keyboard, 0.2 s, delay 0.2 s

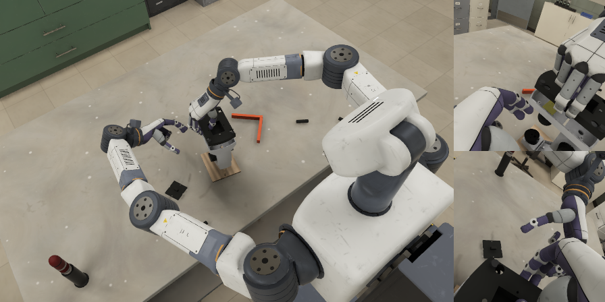R -129 935 761, 1 100 0, -93 1 -37, 21, tips 15 29 124, 23 65 125, 6 65 124, -11 43 56, -22 42 51. L -218 955 733, 79 60 -14, -16 -2 -99, 79, tips 15 0 124, 24 -93 126, 7 -94 125, -10 -40 66, -22 -39 59. Base. Camera 1165, -5 81 58, 100 6 0

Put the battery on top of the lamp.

R> f8 s1 x15 L> x1
